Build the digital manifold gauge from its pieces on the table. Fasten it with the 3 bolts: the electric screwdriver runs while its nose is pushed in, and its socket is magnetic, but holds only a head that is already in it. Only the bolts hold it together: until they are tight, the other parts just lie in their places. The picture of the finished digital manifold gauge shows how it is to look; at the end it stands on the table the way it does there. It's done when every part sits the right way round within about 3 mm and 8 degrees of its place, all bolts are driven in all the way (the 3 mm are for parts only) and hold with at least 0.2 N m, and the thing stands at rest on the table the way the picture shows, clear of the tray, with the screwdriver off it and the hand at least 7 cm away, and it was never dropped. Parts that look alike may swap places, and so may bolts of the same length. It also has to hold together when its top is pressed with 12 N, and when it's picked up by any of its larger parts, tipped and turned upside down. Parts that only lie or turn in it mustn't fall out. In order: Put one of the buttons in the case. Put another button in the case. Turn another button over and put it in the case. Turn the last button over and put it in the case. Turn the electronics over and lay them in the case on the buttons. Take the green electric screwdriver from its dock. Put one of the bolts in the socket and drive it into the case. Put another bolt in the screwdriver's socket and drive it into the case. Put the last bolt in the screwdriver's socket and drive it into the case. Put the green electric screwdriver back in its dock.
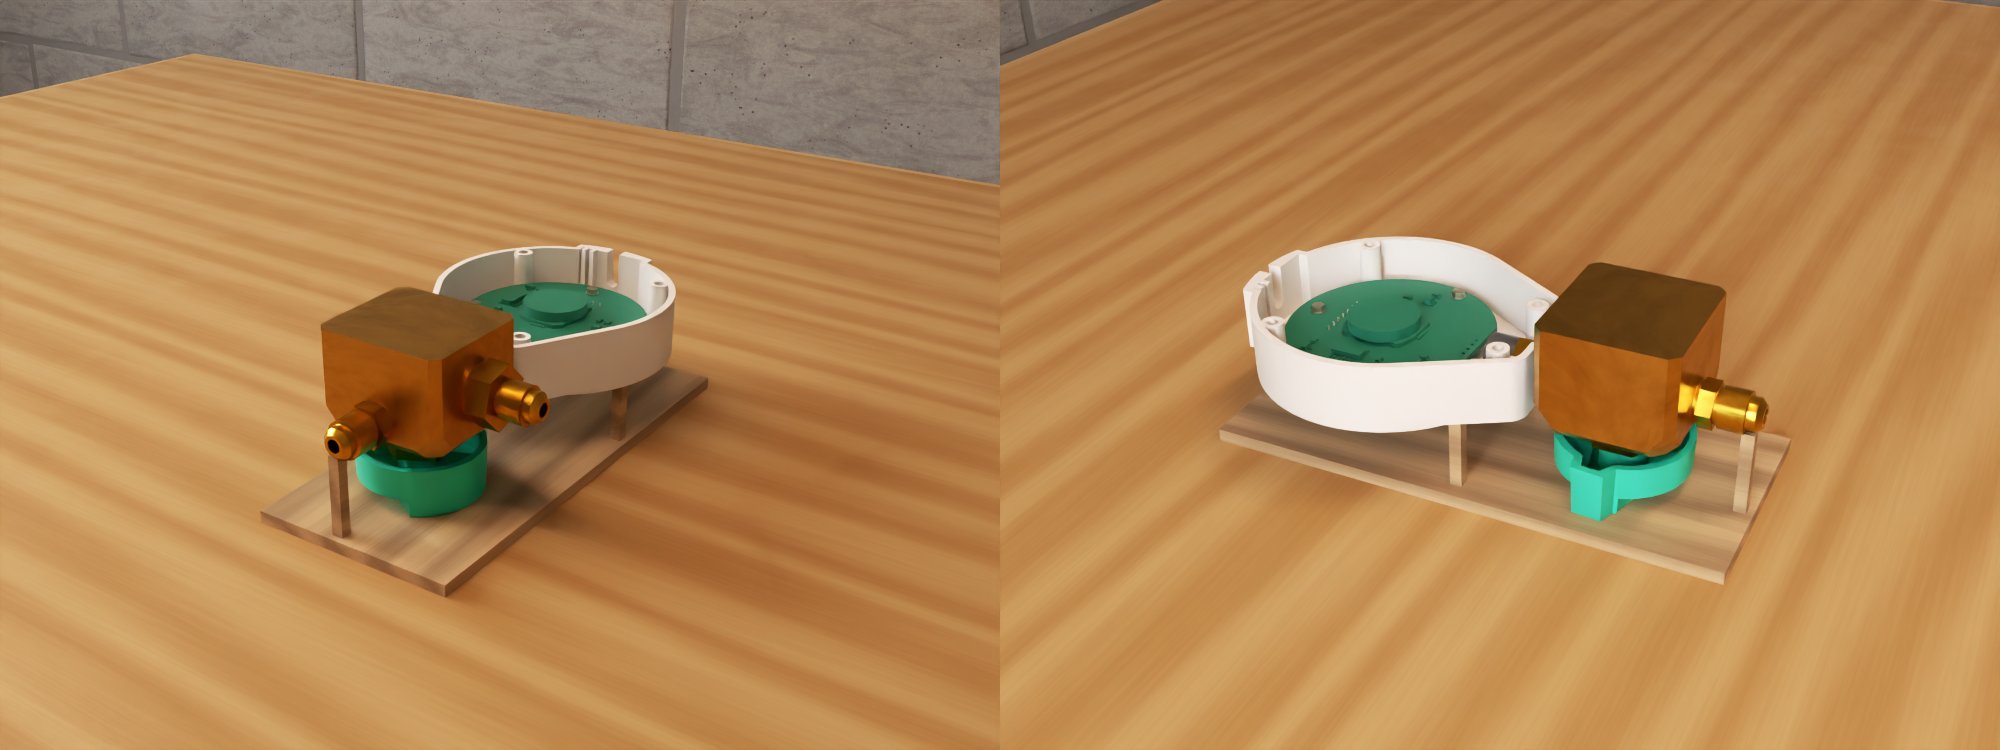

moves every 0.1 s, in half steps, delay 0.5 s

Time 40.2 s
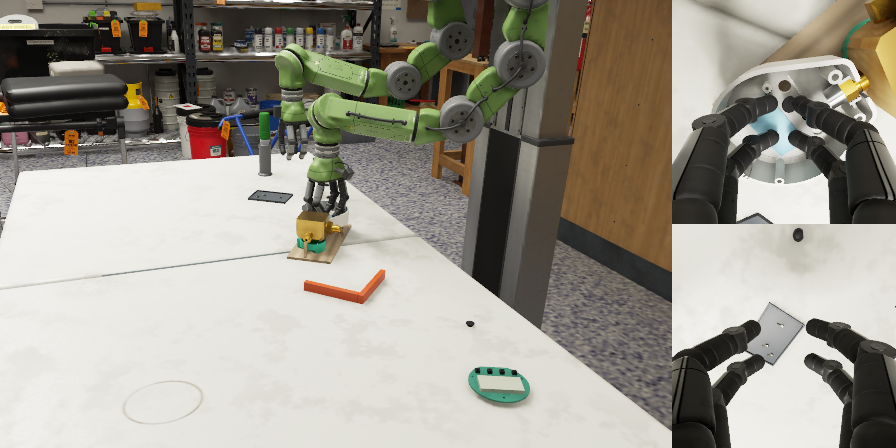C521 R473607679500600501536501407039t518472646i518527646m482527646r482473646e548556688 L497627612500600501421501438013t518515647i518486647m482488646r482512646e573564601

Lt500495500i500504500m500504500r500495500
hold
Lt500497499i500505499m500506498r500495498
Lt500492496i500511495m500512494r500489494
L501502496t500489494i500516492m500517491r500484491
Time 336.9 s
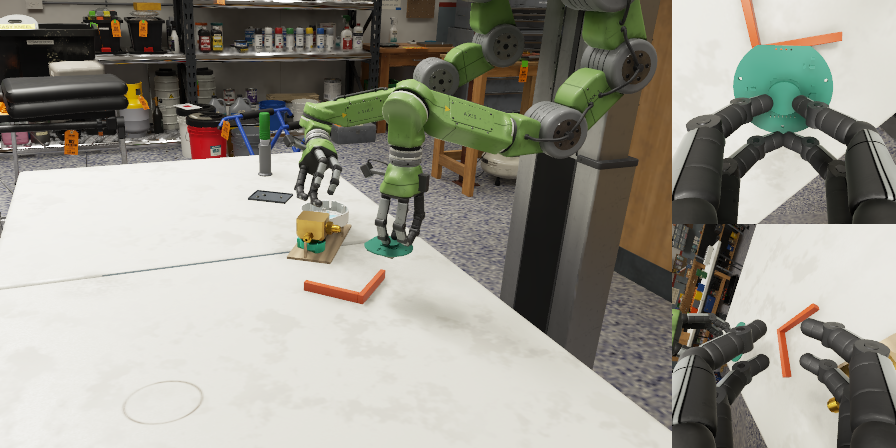C521 R491601575503549413442571539029t518477647i518523646m482523646r482477646e563547639 L533607525500600499554501584016t518514647i518482647m482494643r482505643e607557546

R466470573549470519500 L523502462500458502500
R470466576548470515500 L523500462500460502500
R473460578546470513500 L525500462500460500500
R475456581545470510500 L527500464500458500500
R480454578542472506500 L525500462498458500500
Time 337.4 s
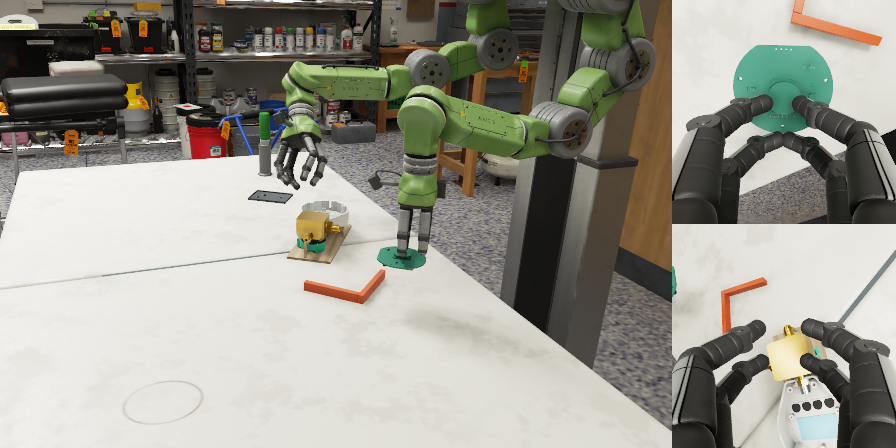C521 R482599587502578437419538544030t518477647i518523646m482523646r482477646e556542638 L538607516500600500523500597016t518514647i518482647m482494643r482505643e609557546

R484456566536478503500 L526502460498460500500
R489466549528484501500 L526502460500460500500
R495484526 L526502460500460500500e496504489
L526500458498458500500
L528500456498458500500
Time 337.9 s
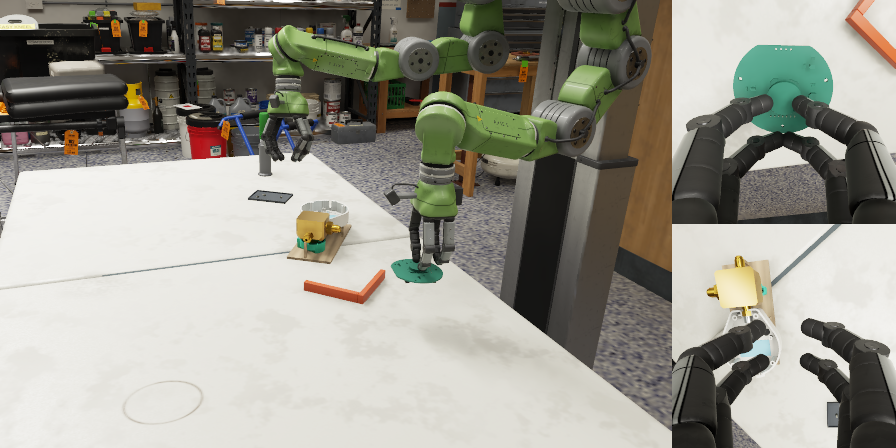C521 R473590609501597476405508529030t518477647i518523646m482523646r482477646e549535636 L544608506500600500484500599016t518514647i518482647m482494643r482505643e610556545

L529500454500460500500
L531502453500460500500
L531500453498458500500
L533502453498458500500
R502498500 L534502449498460500500
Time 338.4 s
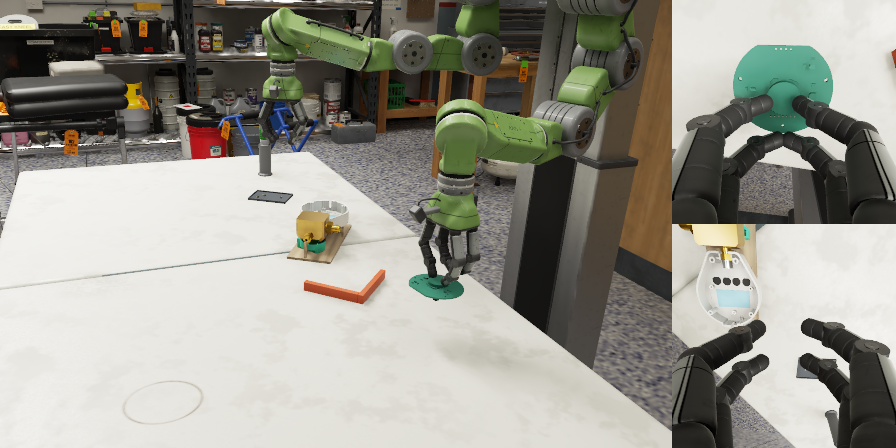C521 R470583622501600500401501516030t518477647i518523646m482523646r482477646e545531636 L551609493500600500445500584016t518514647i518482647m482494643r482505643e610556543

L534502445500460500500
L537504442500460500500
L538504440498462500500
L531502451498470500500
L519500475
